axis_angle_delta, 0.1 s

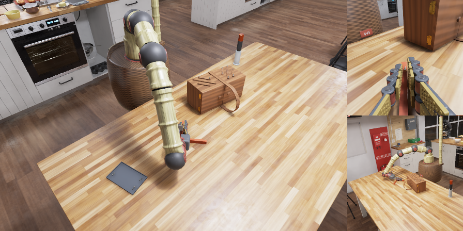R 521 -119 794, -61 75 -27, 78 63 0, 10. Base. Camera 1090 -684 1587, -55 49 -67, 68 73 -2

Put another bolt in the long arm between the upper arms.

position: -0.1 0.3 -0.1
